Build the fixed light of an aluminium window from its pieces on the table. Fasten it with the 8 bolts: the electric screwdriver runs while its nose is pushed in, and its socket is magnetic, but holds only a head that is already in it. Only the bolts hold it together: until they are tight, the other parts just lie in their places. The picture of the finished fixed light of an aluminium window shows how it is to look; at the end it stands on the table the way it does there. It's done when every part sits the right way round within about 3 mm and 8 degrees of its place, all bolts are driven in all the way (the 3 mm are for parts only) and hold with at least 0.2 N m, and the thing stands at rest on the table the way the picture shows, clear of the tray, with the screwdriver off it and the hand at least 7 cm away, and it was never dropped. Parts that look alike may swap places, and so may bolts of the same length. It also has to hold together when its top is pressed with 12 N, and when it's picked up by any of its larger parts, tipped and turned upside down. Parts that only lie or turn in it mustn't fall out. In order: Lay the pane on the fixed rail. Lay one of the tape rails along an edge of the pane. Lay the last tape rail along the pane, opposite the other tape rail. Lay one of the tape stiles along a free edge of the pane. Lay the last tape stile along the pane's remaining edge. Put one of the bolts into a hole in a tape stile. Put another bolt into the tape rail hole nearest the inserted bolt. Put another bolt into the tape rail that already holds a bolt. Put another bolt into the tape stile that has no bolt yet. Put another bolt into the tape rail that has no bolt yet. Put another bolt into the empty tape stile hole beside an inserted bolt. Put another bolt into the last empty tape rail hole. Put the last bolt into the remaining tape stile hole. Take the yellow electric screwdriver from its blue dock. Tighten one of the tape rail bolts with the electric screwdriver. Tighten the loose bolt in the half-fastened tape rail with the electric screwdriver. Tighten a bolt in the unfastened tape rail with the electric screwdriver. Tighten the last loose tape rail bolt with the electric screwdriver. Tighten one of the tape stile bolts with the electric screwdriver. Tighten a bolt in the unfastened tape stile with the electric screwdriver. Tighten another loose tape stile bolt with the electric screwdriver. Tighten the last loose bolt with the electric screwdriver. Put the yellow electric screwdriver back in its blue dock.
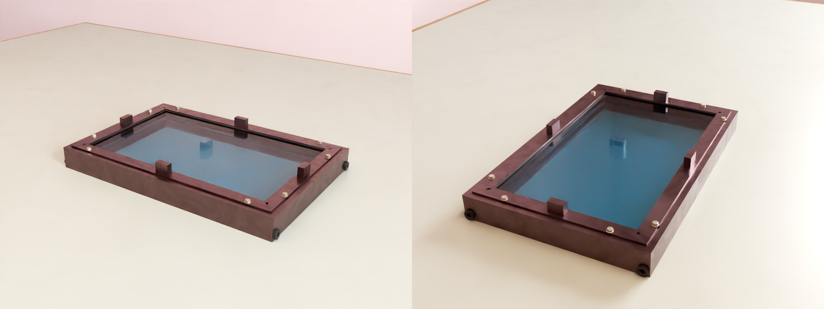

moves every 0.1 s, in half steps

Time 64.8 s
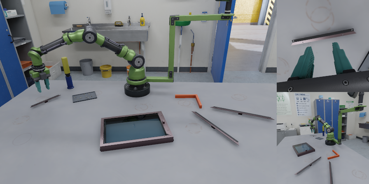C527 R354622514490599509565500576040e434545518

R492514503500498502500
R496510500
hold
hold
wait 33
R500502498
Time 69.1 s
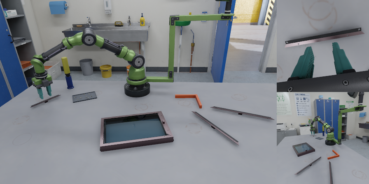C527 R355633511489599509565500576040e433547516

R511538491
R507530493
R504526500
R500522502
R494514505
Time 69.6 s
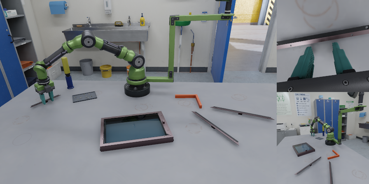C527 R357641511489599509565500576040e432549515

R493508505
R491504507
R491502507
R491500507
R491498507
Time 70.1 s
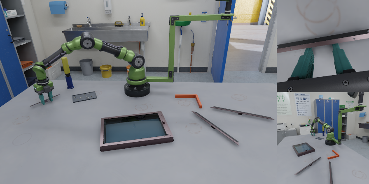C527 R354642512489599509565501576040e430552516

R491498509e496510496
R489500509
R489500507
R489500509e496512496
R489500509
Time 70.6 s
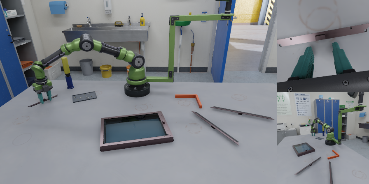C527 R351642515489599509565501576040e429554515

R491500507
R491502509
R491500509
R491500509
R489498507
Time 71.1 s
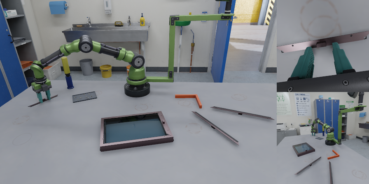C527 R348642517489599509565501576040e427556517

R487498510e494516497
R489500509
R493500507
R495500507
hold
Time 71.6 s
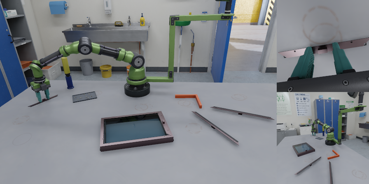C527 R346641519489599509565501576040e426559517

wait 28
R500500500500500500488
R498500502
R498502504
hold
R498502502
R498502502500500500472
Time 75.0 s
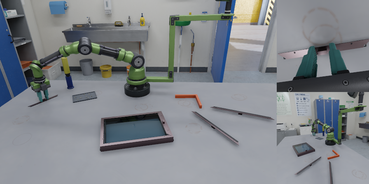C527 R346642520489599509565501576028e425559517

hold
R500500500
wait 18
R500498500
R500490500
R500482500
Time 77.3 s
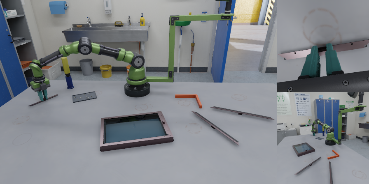C527 R346640520489599508565501576017e425559517

R507484495
R518488486502496500500
R539488469502490498500
R559488455500488498500
R572486447500484500500
